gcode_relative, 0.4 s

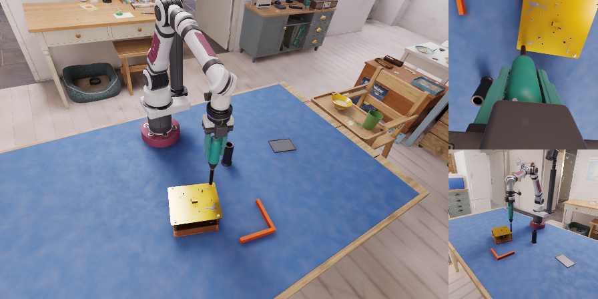R 400 31 244, 0 0 -100, -26 -97 0, 36. Camera 864 -286 812, -57 43 -70, 51 85 11

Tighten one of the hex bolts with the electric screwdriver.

G91 G1 X0.1 Y0.0 Z-2.2 A0.0 B0.0 C0.0 S0.0
